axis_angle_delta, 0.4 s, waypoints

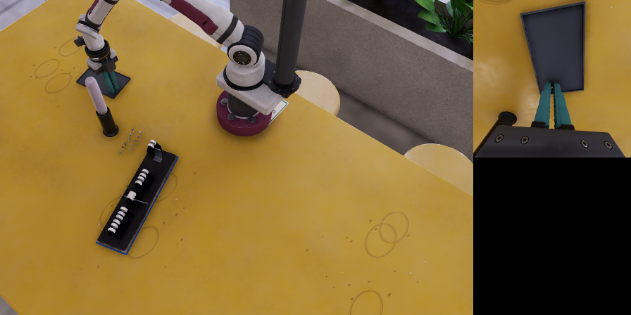R 185 -384 777, 0 6 -100, -100 5 0, 6. Camera 673 495 1875, -41 -32 -85, -62 79 0

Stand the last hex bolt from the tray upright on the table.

position: -0.2 -0.5 1.0; rotation: 0.00 0.00 -1.00 9.8; gripper: 0.5
